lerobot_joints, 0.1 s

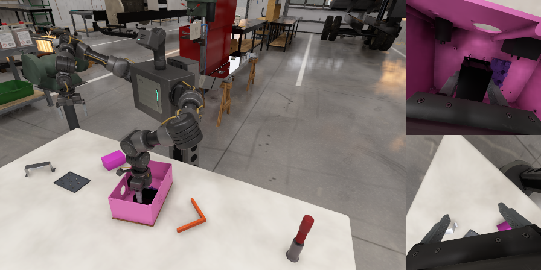R joints 124 45 -118 124 -74 18 95, 441 -311 222, 0 0 -100, -94 34 0, 110. L joints 103 47 -125 122 -64 -6 -76, 422 329 59, 0 0 -100, -84 -54 0, 58. Torso joints 680. Base. Camera 781 1006 838, -63 -58 -53, -69 72 4
{"right_j1.pos": 124.3, "right_j2.pos": 45.3, "right_j3.pos": -118.3, "right_j4.pos": 124.4, "right_j5.pos": -74.4, "right_j6.pos": 17.8, "right_j7.pos": 95.4, "right_grip.pos": 100, "left_j1.pos": 102.6, "left_j2.pos": 47.2, "left_j3.pos": -124.6, "left_j4.pos": 122.5, "left_j5.pos": -64.3, "left_j6.pos": -6.2, "left_j7.pos": -75.7, "left_grip.pos": 53, "t1.pos": 680.4, "forward.pos": 0.0, "left.pos": 0.0, "turn_left.pos": 0.0}

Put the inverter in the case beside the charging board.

{"right_j1.pos": 124.3, "right_j2.pos": 45.4, "right_j3.pos": -118.3, "right_j4.pos": 124.4, "right_j5.pos": -74.4, "right_j6.pos": 17.7, "right_j7.pos": 95.4, "right_grip.pos": 100, "left_j1.pos": 102.4, "left_j2.pos": 46.9, "left_j3.pos": -124.6, "left_j4.pos": 122.3, "left_j5.pos": -64.3, "left_j6.pos": -6.4, "left_j7.pos": -75.5, "left_grip.pos": 41, "t1.pos": 680.6, "forward.pos": 0.0, "left.pos": 0.0, "turn_left.pos": 0.0}
